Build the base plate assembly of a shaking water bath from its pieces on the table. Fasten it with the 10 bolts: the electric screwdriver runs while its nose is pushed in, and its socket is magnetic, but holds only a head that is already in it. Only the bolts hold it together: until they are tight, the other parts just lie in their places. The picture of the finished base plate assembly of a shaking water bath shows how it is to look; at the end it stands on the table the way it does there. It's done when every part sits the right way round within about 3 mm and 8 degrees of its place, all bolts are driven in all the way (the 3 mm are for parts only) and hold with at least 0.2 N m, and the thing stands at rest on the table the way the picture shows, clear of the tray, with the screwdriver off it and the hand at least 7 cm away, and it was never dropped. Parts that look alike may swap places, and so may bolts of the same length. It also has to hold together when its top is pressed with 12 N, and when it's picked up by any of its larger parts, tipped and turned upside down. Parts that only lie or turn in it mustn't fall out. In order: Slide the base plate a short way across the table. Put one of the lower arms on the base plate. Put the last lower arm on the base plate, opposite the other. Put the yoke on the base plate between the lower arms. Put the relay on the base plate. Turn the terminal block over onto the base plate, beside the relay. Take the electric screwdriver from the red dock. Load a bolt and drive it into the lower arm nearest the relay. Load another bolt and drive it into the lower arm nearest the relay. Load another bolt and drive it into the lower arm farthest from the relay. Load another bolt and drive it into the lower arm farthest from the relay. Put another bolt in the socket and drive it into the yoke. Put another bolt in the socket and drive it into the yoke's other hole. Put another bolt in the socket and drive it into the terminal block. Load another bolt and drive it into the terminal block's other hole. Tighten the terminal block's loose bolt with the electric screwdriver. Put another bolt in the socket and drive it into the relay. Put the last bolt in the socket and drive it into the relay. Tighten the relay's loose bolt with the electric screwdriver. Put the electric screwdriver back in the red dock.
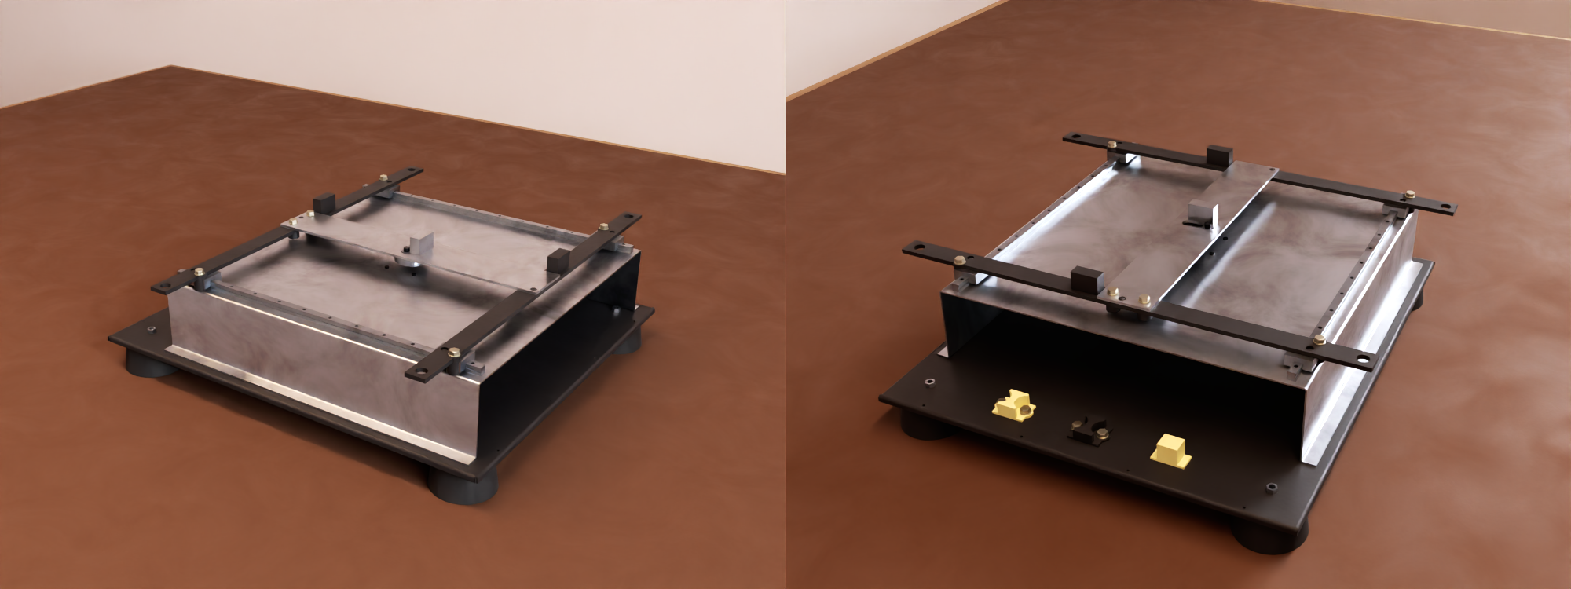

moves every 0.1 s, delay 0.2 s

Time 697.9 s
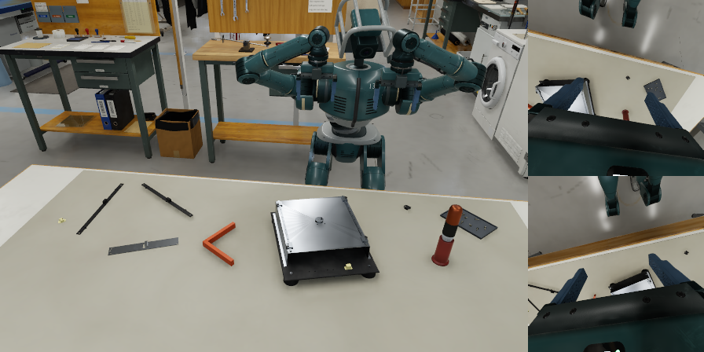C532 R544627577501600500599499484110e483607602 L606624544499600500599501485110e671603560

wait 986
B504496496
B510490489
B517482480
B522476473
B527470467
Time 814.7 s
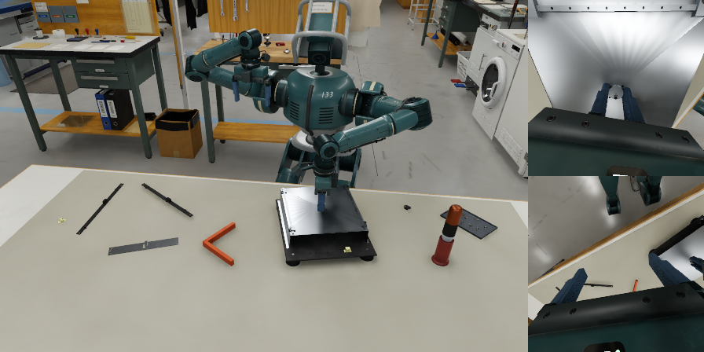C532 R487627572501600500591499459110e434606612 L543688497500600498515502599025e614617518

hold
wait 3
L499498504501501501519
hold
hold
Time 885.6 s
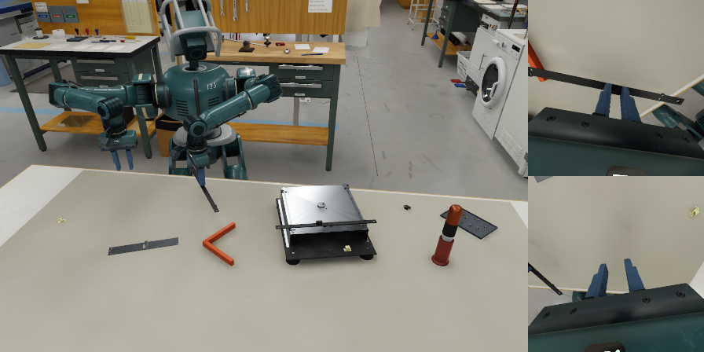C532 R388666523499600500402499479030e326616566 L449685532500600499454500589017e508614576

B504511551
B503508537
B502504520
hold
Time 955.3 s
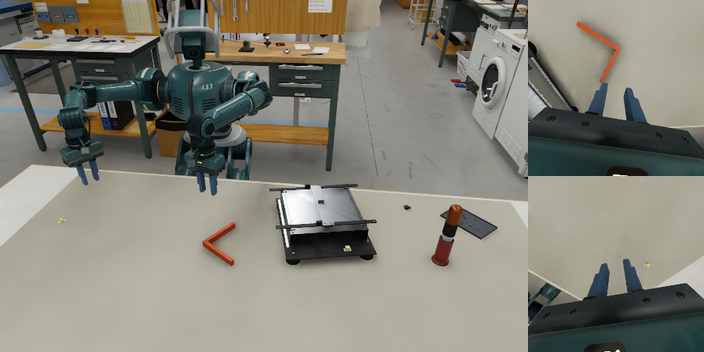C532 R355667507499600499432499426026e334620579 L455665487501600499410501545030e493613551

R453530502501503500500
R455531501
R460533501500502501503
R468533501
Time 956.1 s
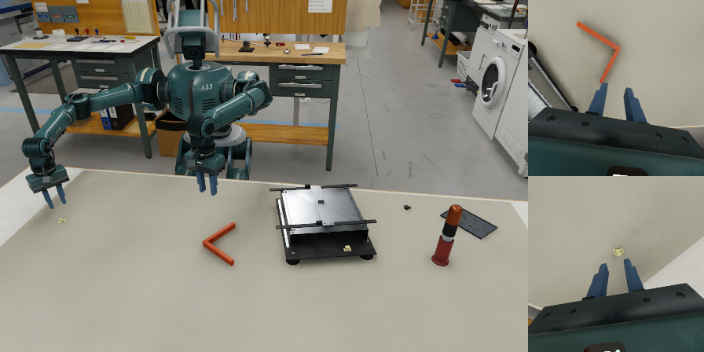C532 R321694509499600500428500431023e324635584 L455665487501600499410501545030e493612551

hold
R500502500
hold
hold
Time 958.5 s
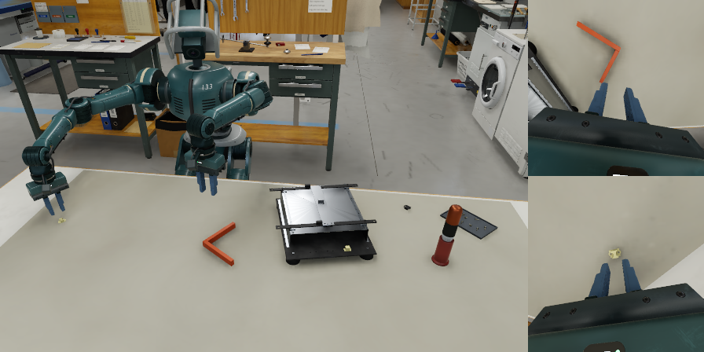C532 R320699510499600500427499431023e324636584 L455665487501600499410501545030e493613551

R499516501
R500512500
R501507500
hold
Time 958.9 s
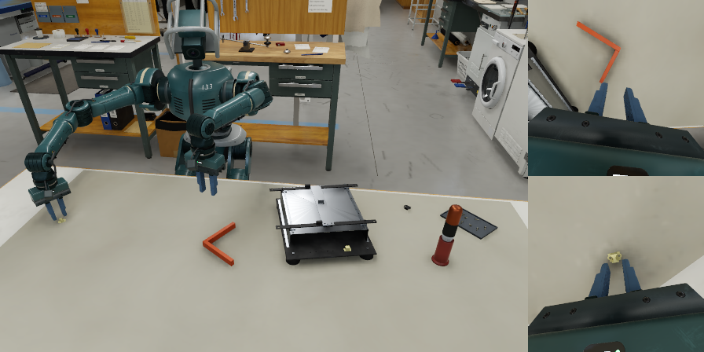C532 R320705510499600500427499431023e324640584 L455665487501600499410501545030e493613551

hold
hold
R500500500500500500485
hold
hold
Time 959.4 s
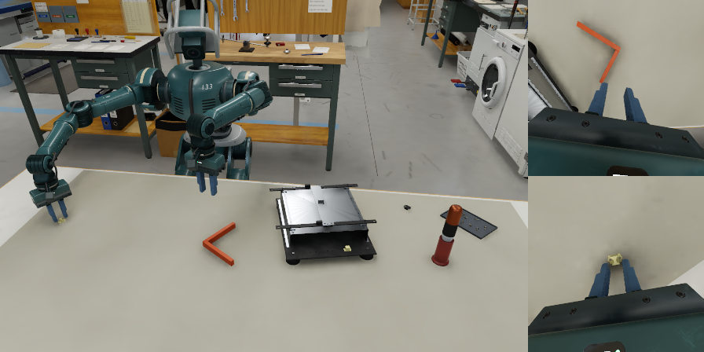C532 R320706510499600500428499431023e324640584 L455665487501600499410501545030e493613551

R500500500
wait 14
R500499500
R500496500
R500489501
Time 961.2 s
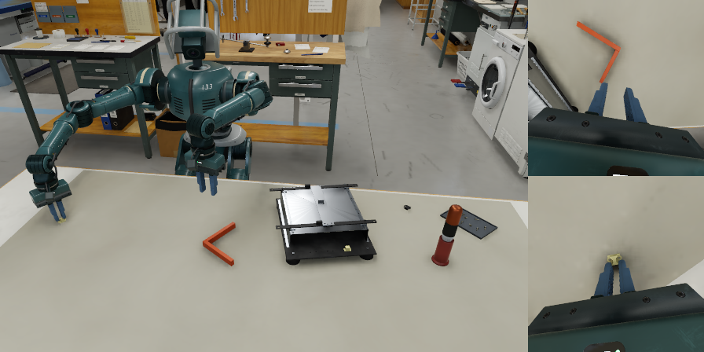C532 R320706510499600500427499431011e324640584 L455665487501600499410501545030e493613551

R501477503
R502465505
R502455509
R502450513e488473514
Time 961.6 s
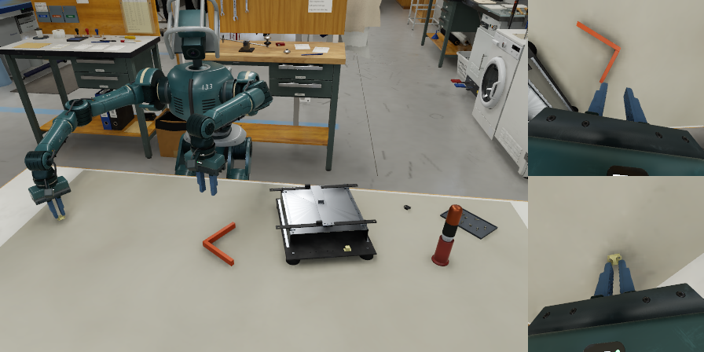C532 R320701510499600500428499431011e323638585 L455665487501600500410501545030e493613551

R501447517
R501446519
R502448519
R503452518
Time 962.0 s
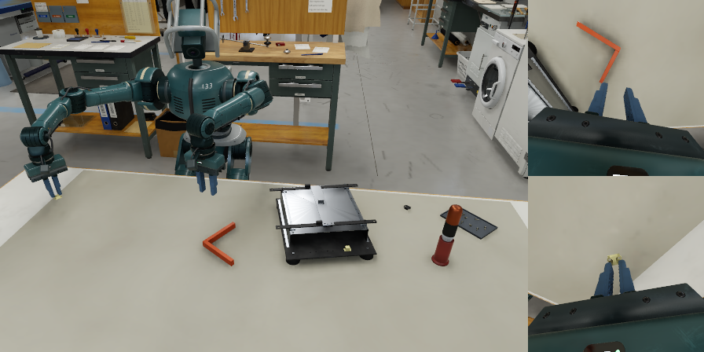C532 R321678516499600499428499431011e316625592 L455665487501600499410501545030e493612551

R504461514
R503471511
R502482507
R501489504
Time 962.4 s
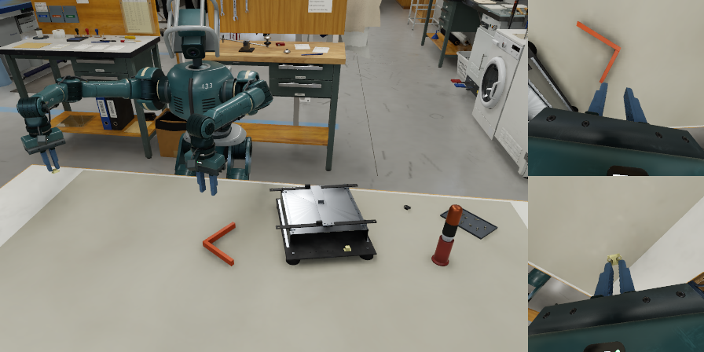C532 R322660523499600499427499431011e314618597 L455665487501600500410501545030e493612551

hold
R500499501
hold
hold
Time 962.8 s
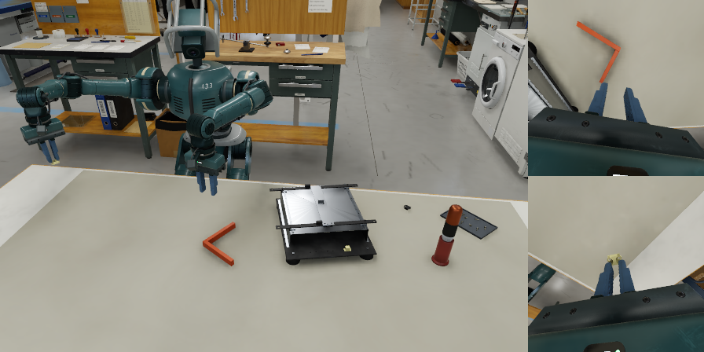C532 R323656525499600500427499431011e314617597 L455665487501600499410501545030e493612551

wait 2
B500501501
B500505503
B500510507
B501516511
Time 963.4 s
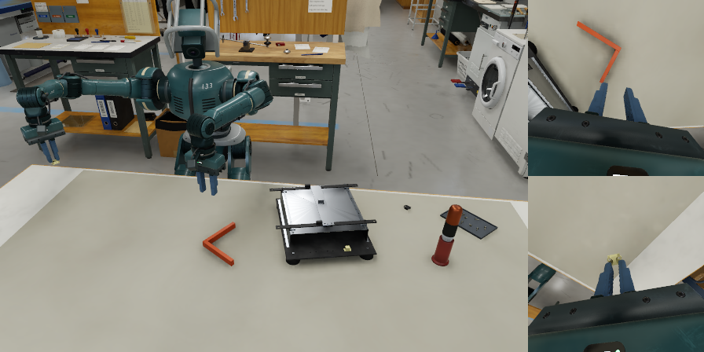C532 R323656525499600500428499431011e314617597 L456665487501600499410501544030e494612551

B501521515
B501525517
B500529520
B500533522
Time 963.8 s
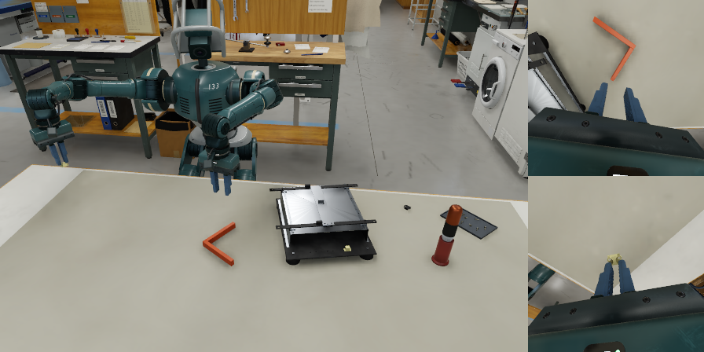C532 R336656519499600500430499428011e325617591 L470665486501600500409501541030e506612552

B500535524
B501537526
B501538527
B501539527
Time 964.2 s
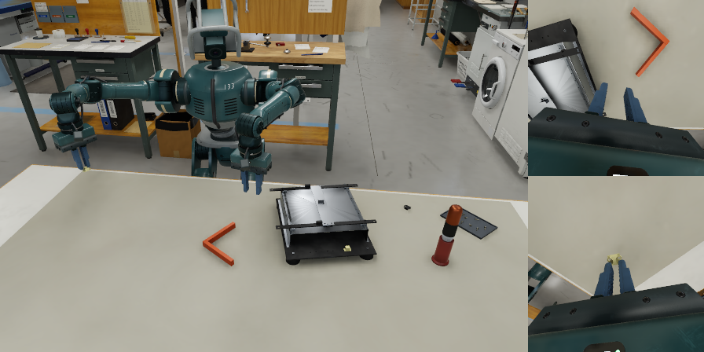C532 R359656510499600500436499424011e343617581 L495665487501600500406501534030e526612555

B500538526
B500536525
B501534524
B501531522
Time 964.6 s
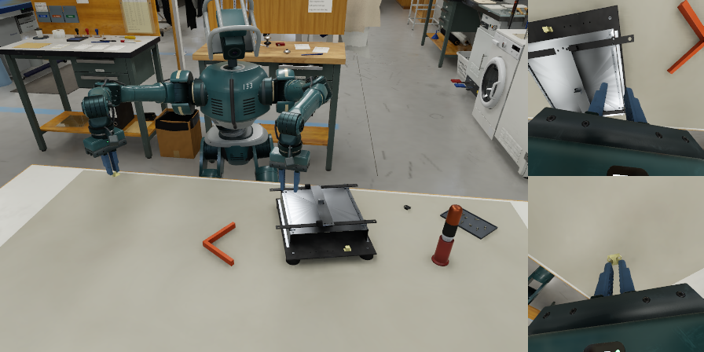C532 R383656503499600500441499419011e359617574 L520665489501600500404501528030e543612559

B501528519
B500524516
B500519513
B500514510
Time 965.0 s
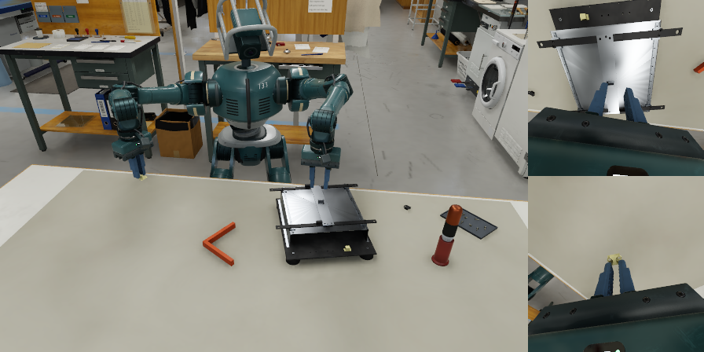C532 R406656498499600499446499416011e380617566 L544665493501600500402501522030e565612565

B501509506
B501504503
B502503503
B504508506
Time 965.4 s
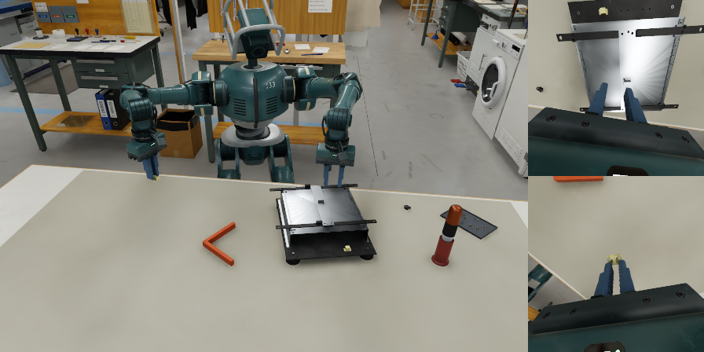C532 R413656496499600499448499415011e386617564 L551665494501600500402501519030e571612567

B507514510
B510521515
B513525519
B515530522
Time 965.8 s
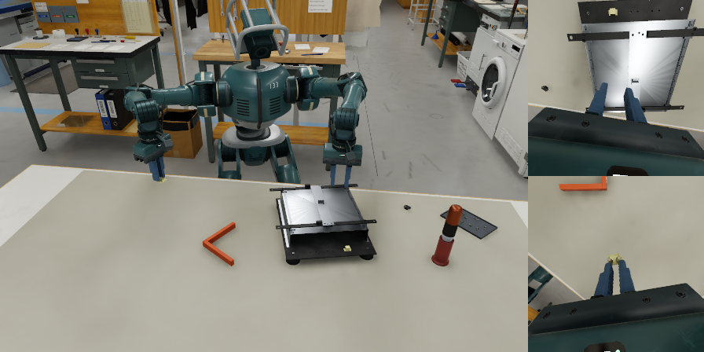C532 R422656493499600499450499413011e393617559 L560665494502600500401502517030e578612567

B516533524
B517536526
B518537528
B519539528
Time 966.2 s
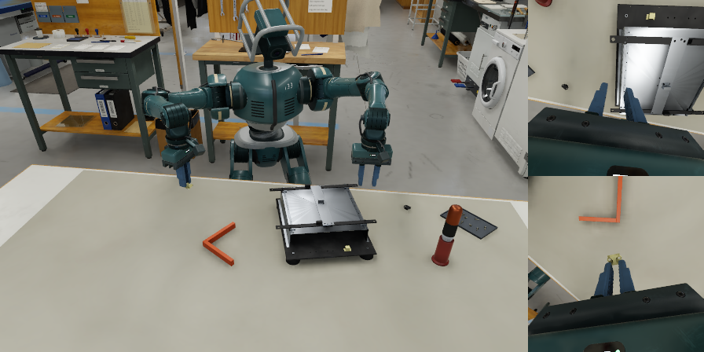C532 R443656485499600499456499410011e407617551 L581665494501600500401501511030e592612568

B519538528
B518537527
B517535526
B516533524
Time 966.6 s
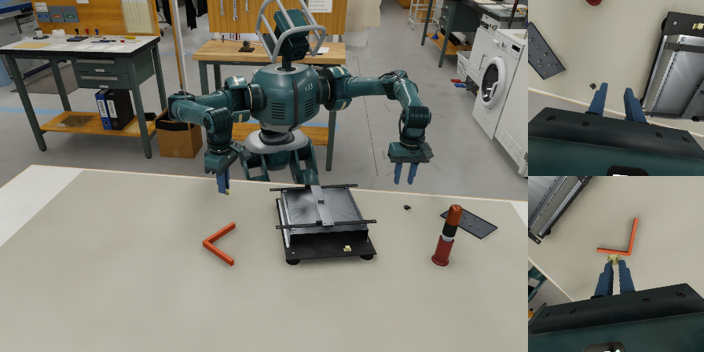C532 R473656476499600499463499407011e431617539 L609665496501600500400501503030e614612571

B514529522
B512524518
B510519514
B507514510
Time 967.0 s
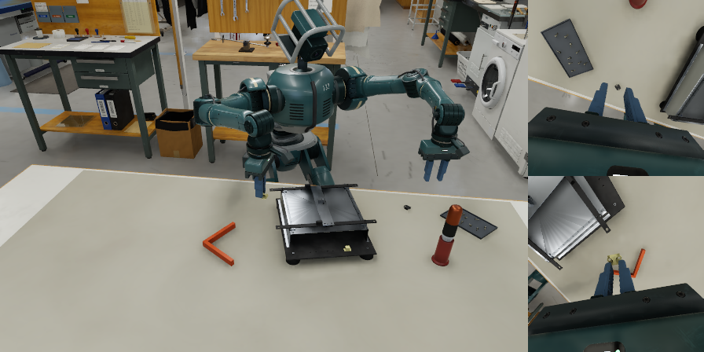C532 R500656470499600499470499405011e457617529 L635665501501600500400501496030e637612576

B504508506
hold
hold
hold
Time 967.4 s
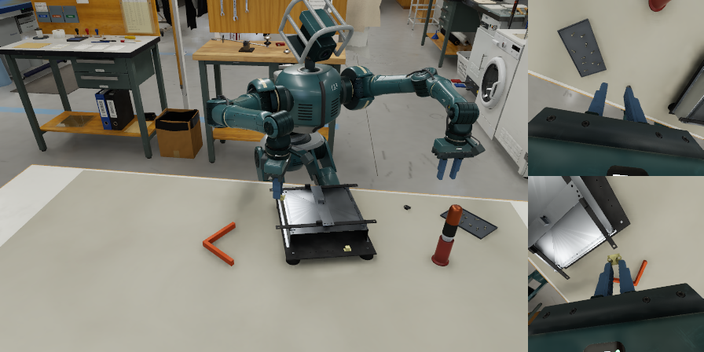C532 R508656469499600499472499404011e464617527 L641665502501600500400501494030e642612577

hold
hold
hold
hold
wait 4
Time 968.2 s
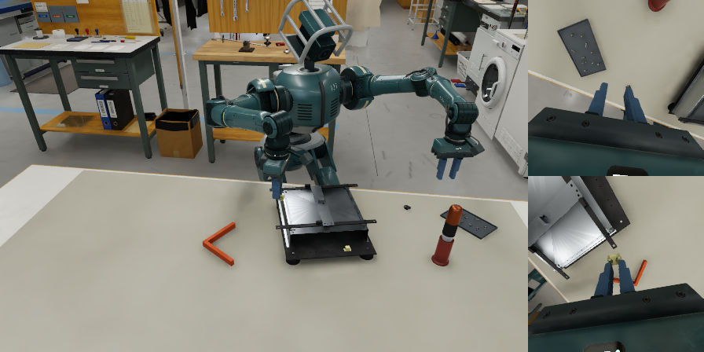C532 R507656469499600499472499404011e463617527 L641665502501600500400501494030e642612577

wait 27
R503501499500502500500
R508504498500504500500
R515507496500510500500
R522510493500517500500
R529515491500524500500
R533520491500529500500
